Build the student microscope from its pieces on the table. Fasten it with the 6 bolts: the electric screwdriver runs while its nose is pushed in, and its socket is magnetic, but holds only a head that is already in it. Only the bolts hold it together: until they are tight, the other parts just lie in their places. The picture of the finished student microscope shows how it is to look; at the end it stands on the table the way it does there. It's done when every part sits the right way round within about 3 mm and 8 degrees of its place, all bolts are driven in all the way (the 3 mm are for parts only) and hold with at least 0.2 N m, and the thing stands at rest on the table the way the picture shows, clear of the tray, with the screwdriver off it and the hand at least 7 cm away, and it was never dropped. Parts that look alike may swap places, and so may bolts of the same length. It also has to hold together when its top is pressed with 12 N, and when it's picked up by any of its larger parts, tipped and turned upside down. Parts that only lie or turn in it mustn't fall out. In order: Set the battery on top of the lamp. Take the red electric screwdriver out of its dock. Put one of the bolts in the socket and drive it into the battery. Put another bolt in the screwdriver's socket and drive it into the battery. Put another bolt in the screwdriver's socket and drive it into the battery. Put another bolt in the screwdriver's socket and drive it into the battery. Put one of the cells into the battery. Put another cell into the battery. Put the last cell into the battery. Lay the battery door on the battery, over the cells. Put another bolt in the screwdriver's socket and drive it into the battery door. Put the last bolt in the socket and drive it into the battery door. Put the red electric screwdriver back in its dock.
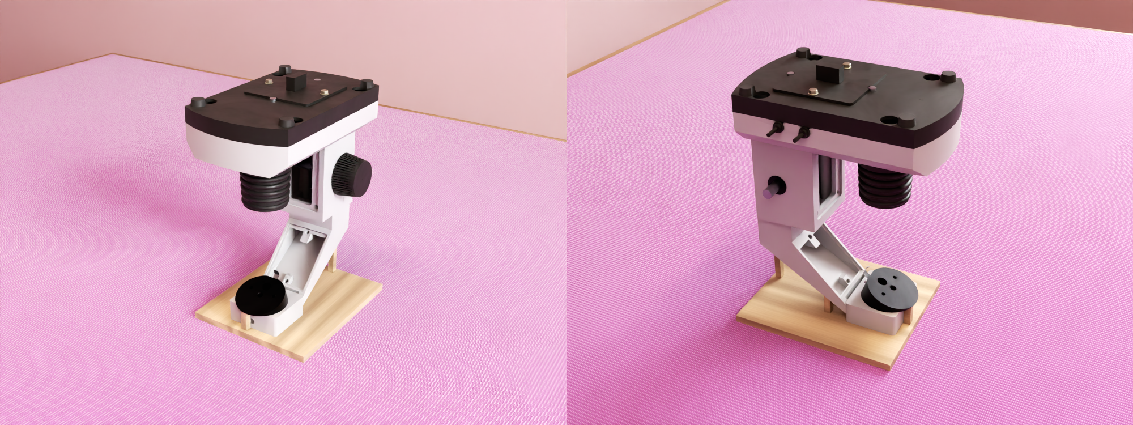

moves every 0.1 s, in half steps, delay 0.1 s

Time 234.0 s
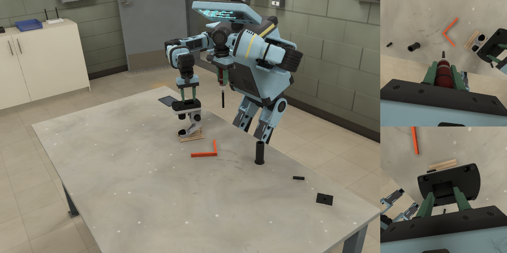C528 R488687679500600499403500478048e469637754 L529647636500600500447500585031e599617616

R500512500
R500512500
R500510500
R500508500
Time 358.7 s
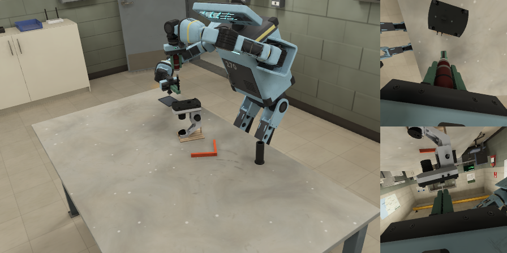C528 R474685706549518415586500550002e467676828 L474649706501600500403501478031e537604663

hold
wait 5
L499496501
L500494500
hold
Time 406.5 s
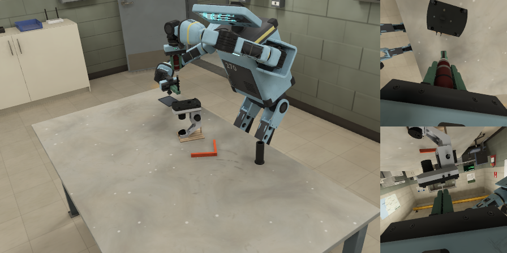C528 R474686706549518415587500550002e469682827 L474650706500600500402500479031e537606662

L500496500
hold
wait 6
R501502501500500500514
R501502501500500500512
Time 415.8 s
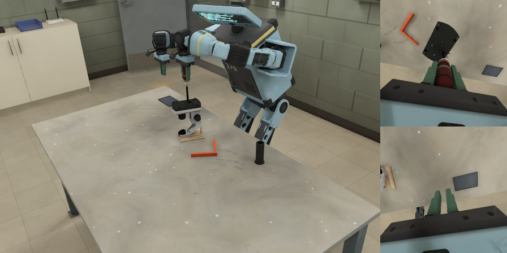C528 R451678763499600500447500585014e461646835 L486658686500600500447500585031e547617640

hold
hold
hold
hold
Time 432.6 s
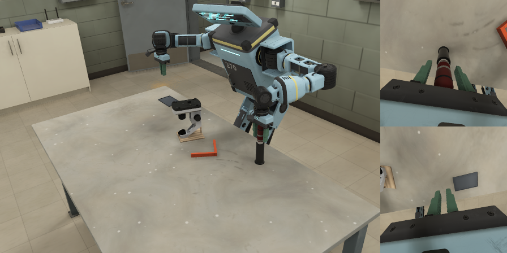C528 R450678762499600500447500585014e461646836 L569706603500600500447500585056e643641622

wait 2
L500498500
L500490500
L500480500
L500460500
L500440500
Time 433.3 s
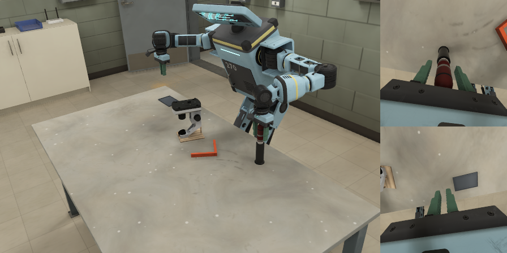C528 R450678762499600500447500585014e461646836 L569704603500600500447500585056e643641622

L499424501
L499418501
L500418500
L500424500
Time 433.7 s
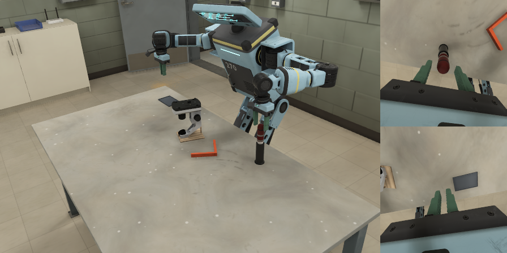C528 R450678762499600500447500585014e461646836 L569689604500600500447500585056e643640622

L499442499
L499462499
L499480499
hold
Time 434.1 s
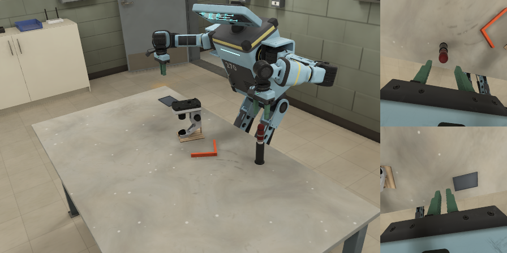C528 R450678762499600500447500585014e461646836 L569676603500600500447500585056e642639622

hold
hold
hold
hold
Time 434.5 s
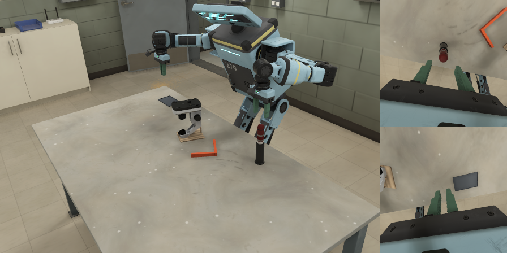C528 R450678762499600500447500585014e461646836 L569675603500600500447500585056e641639621

hold
hold
hold
hold
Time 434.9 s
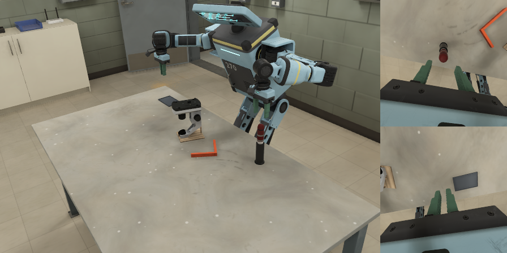C528 R450678762499600500447500585014e461646836 L569675603500600500447500585056e641639621

done
